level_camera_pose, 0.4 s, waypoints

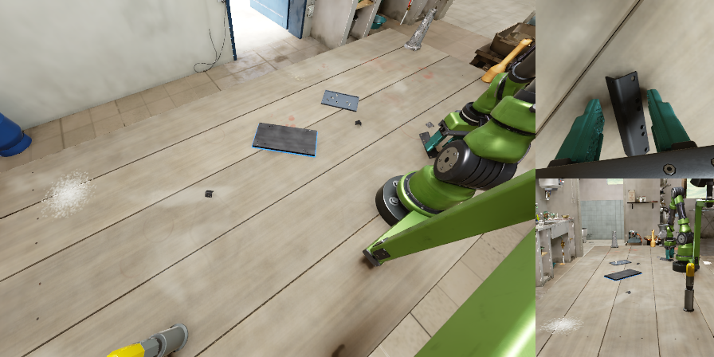R 579 499 429, 0 100 0, -100 0 10, 48. Camera 531, 0 85 52, 100 0 0
R645625357500600500400500510048

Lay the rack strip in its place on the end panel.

R645626357500600500400500510043
